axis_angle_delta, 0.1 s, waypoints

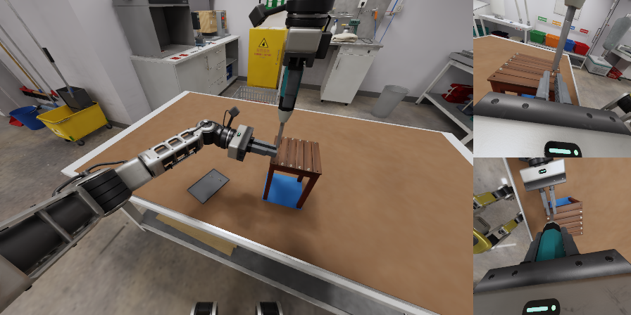R 462 -115 384, 0 -1 -100, 96 -27 0, 34. L 465 -106 225, -30 -95 -10, -95 30 0, 11. Base. Head 0 44. Camera 122 0 529, 72 0 -70, 0 -100 0

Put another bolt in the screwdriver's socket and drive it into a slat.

right position: -0.1 -0.1 0.9; rotation: 0.37 -0.93 0.02 0.1; gripper: 0.1
left position: 0.0 0.1 0.1; rotation: 0.94 -0.32 0.12 0.8
base: 0.0 0.0 0.0
head: -0.2 -0.6
